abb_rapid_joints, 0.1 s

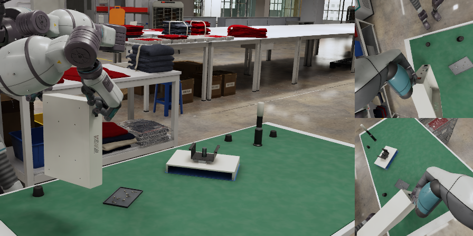R joints 92 43 -45 63 92 -106 15, 775 -351 390, -63 35 -69, 77 34 -54, 0, tips 29 53 100, 26 59 153, 8 55 93. L joints 110 1 -80 102 82 -87 -81, 554 -290 390, 69 -20 -69, 72 15 68, 0, tips 29 -55 100, 25 -63 155, 8 -54 93. Torso joints 500. Base. Camera 1449 -1440 715, -34 90 -26, 93 36 3
T_ROB_R: MoveAbsJ [91.6,42.9,-44.6,62.7,91.6,-106.2,15.3], vmax, fine, tool0;
T_ROB_R: g_MoveTo 0.0;
T_ROB_R: Set_thumb [29.1,53.4,100.2];
T_ROB_R: Set_index [25.9,58.7,153.3];
T_ROB_R: Set_middle [8.3,54.6,92.9];
T_ROB_L: MoveAbsJ [110.1,1.1,-80.0,101.9,82.4,-87.0,-80.6], vmax, fine, tool0;
T_ROB_L: g_MoveTo 0.0;
T_ROB_L: Set_thumb [29.3,-55.1,99.7];
T_ROB_L: Set_index [25.1,-63.4,154.7];
T_ROB_L: Set_middle [8.3,-54.2,93.3];
Set_torso [500.0];
Set_base [0.0,0.0,0.0];

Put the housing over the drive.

T_ROB_R: MoveAbsJ [91.1,43.4,-44.4,63.9,92.1,-106.3,15.8], vmax, fine, tool0;
T_ROB_R: Set_thumb [29.3,54.7,99.8];
T_ROB_R: Set_index [28.9,44.8,147.2];
T_ROB_R: Set_middle [8.3,54.6,92.8];
T_ROB_L: MoveAbsJ [110.2,1.2,-80.1,101.6,81.6,-86.7,-80.7], vmax, fine, tool0;
T_ROB_L: Set_thumb [29.3,-55.3,100.3];
T_ROB_L: Set_index [29.1,-44.2,146.7];
T_ROB_L: Set_middle [8.3,-54.2,93.1];
Set_base [1.6,8.0,-0.3];
